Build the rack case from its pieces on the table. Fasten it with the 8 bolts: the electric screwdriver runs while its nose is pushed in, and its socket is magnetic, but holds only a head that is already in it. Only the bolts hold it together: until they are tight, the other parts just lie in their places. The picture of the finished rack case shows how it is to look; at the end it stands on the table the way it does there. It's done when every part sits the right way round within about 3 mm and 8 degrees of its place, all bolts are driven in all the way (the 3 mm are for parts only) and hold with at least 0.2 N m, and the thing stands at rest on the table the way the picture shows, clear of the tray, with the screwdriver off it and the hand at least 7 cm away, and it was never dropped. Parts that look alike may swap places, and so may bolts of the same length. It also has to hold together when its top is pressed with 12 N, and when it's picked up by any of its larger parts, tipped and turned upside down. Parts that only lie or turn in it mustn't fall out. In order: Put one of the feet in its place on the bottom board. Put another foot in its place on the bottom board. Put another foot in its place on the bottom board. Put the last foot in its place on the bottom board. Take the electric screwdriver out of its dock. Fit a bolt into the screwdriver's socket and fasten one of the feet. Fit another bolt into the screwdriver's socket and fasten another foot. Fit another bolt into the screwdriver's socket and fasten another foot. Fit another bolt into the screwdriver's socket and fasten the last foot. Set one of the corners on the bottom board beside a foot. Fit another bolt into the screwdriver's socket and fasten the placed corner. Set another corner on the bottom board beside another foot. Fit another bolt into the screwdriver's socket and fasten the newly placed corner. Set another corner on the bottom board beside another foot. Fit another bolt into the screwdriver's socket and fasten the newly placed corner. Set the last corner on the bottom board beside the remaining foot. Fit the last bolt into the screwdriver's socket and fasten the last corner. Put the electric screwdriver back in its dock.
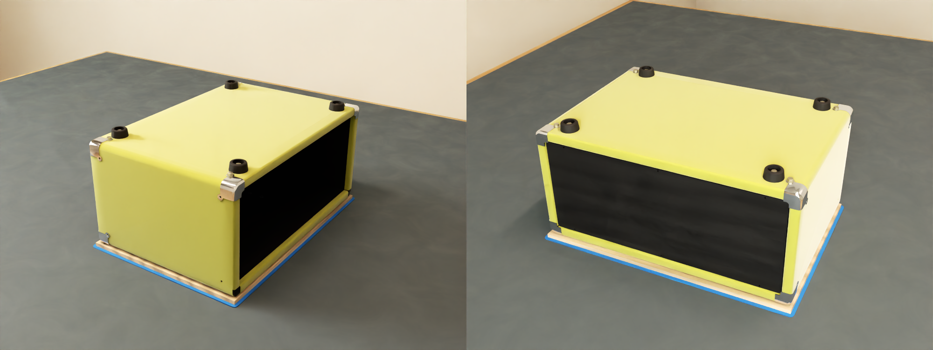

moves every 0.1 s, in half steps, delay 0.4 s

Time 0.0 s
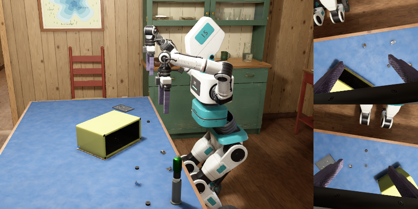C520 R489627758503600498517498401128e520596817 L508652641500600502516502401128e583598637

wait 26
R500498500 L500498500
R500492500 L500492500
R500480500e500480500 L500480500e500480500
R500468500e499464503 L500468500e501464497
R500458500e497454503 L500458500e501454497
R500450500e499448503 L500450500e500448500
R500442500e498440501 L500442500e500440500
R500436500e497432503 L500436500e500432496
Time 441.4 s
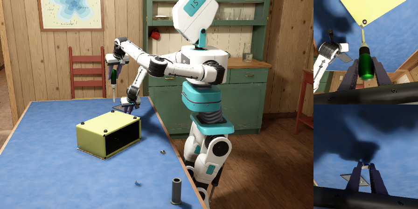C520 R451703776477582553408498462022e490619801 L435627714475584548412501452038e501589624

R501412502
R500418500e504460509
R500428500e502450504 Le499498498
R501444497e499450498
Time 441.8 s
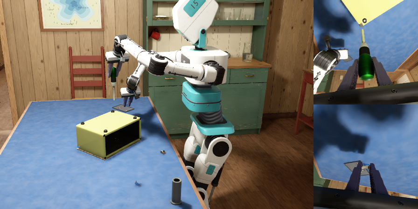C520 R451685776477582553408498462022e491610805 L435625714475584548412501452038e501588625

R502462499
R500476500e500478500
R500490500
hold
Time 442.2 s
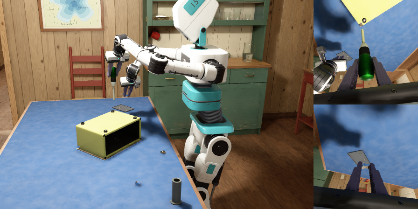C520 R451669776477582553408498462022e491600806 L435626714475584548412501452038e501588625

hold
hold
hold
R499498498 L501496497 B500500505
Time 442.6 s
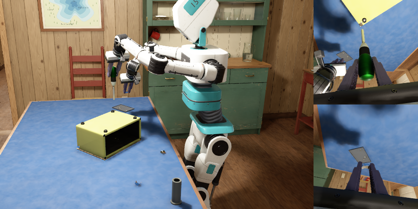C520 R451666775477581553407499462022e491598806 L435625714475584548412501452038e501587624

R492500486500496500500 L500498485500496500500 B500500518
R483500466500492500500 L500498461500492500500 B500500535
R476498445500488500500 L502498440500488500500 B500500550
R477498438501488502500 L506498434502488499500 B500500561
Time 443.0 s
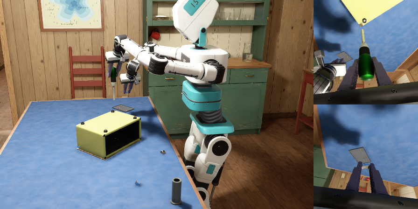C520 R451666775477582553408499462022e490598806 L435625713475584547412501452038e502587624

R484500448501490502500 L509498446500490500500 B500500565
R492500466500492500500 L510498467500494500500 B500500564
R498500490 L505498491 B500500557
R501500513498502501500 L497498514499502498500 B500500546
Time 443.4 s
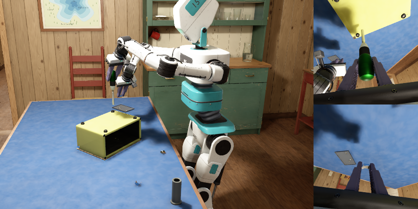C520 R439666746466581547418499443022e474598784 L437625682465584541425501434038e518588606

R502500536498506501500 L487498536499506498500 B500500530
R505500557498510501500e506494545 L479498553498510501500e471492534 B500500513
R505500567500512500500 L478500560498512501500
R505500557499512498500 L482498554500512500500
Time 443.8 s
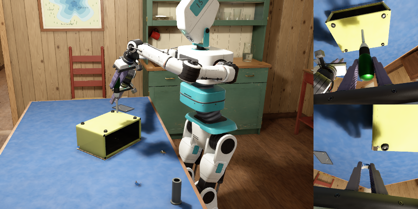C520 R434666717457581539431499428022e462598762 L445625655458584533439501420038e539588595

R506500534 L488498533
R504500514502504499500 L496498511501502502500
R502498504 L501498502
R501500502 L501498502
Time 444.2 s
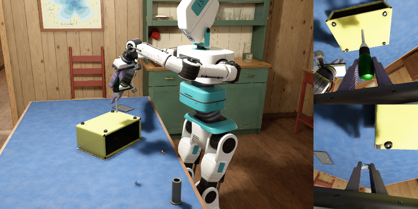C520 R435666727460582541427498432022e462598770 L442625664460585535434501424038e534588602

hold
hold
hold
hold
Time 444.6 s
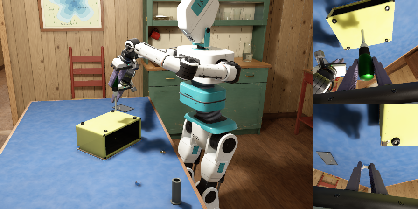C520 R435666729461582542426499433022e463598771 L441625665460584536434501425038e534588603

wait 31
R498500496497502499500 L505498496
R493500488489504496500 L515498489
R489498474478506490500 L527496477500502500500
R484496459467508484500 L543496464
R485498439456508480500 L559494450500502500500
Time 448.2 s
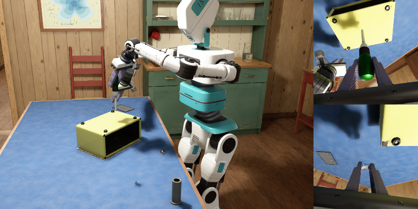C520 R435666728461582542425498433022e462598771 L442625665460584536434500425038e534588603

R490500422447508477500 L570494441502504499500
R501498408441504475500 L578494438e568506440
R511496399439502474500e508514523 L578494438499504498500
R523496396438500472500 L578492438499506498500
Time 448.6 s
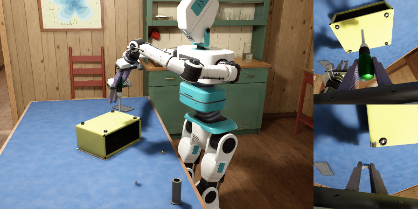C520 R432666720473594523421493439022e463598775 L451625658460584536433500426038e541589594

R533492396438498472500 L580492437499506498500
R542492401439498474500 L580494437500506500500
R547490408437500475500 L577494436e583508464
R550488419436504473500 L577492436501504497500
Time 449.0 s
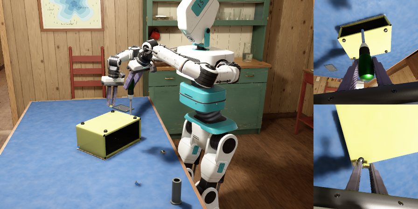C520 R434666699493598480417483446022e465602779 L468624644461584538431500428038e557591581

R550486435438508472500 L577492436501506497500
R546488454442512471500 L572496440
R539488474443518470500 L564496446500504500500
R530494500446524471500 L550496459
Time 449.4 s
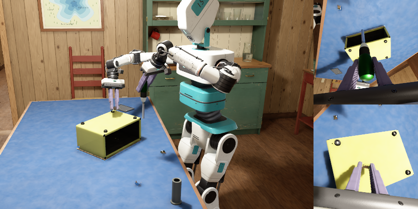C520 R443664679511578438413477456022e468611785 L485622630462584539429500430038e575594573

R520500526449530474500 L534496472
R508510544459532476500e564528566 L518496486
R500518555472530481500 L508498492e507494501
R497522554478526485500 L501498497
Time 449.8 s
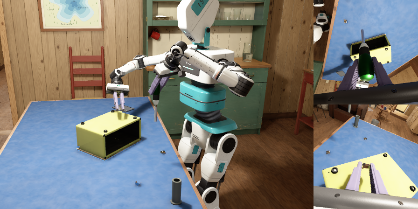C520 R452663673513542410404483478022e477622796 L499622618463584540427500432038e591597570

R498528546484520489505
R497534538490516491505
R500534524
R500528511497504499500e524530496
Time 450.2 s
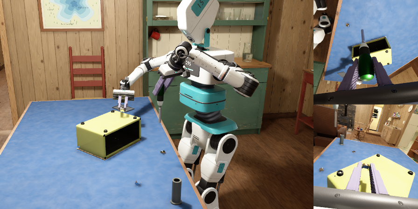C520 R453666684496519402400495503017e490627809 L501622616463584540427500432038e593596570

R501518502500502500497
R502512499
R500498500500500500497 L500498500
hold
